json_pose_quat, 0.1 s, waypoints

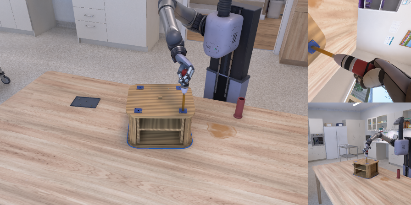R 601 170 349, 75 21 -63, -26 96 0, 0, tips 15 44 99, 17 47 106, 4 36 100, -11 40 102. Base. Camera 1387 764 912, -60 -57 -56, -69 72 1
{"arm": {"position": [0.601, 0.170, 0.349], "rotation": [0.428, -0.120, 0.894, 0.058], "gripper": 0.000, "thumb": [0.015, 0.044, 0.099], "index": [0.017, 0.047, 0.106], "middle": [0.004, 0.036, 0.100], "ring": [-0.011, 0.040, 0.102]}, "base": [0.000, 0.000, 0.000]}

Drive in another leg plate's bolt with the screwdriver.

{"arm": {"position": [0.603, 0.170, 0.354], "rotation": [0.429, -0.113, 0.895, 0.054], "thumb": [0.022, 0.067, 0.083], "index": [0.016, 0.018, 0.089], "middle": [0.004, 0.036, 0.099]}}
